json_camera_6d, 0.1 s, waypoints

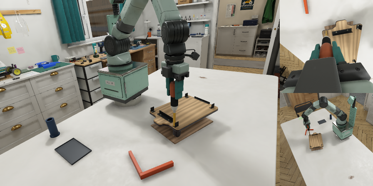R 132 3 647, 8 91 41, -55 -31 78, 34. Camera 517, -8 -91 -41
{"arm": {"position": [0.132, 0.003, 0.647], "rotation": [-0.831, 0.291, -0.475, -0.551, -0.306, 0.776], "gripper": 0.034}}

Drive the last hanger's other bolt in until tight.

{"arm": {"position": [0.132, 0.000, 0.646], "rotation": [-0.818, 0.295, -0.495, -0.570, -0.293, 0.768], "gripper": 0.024}}
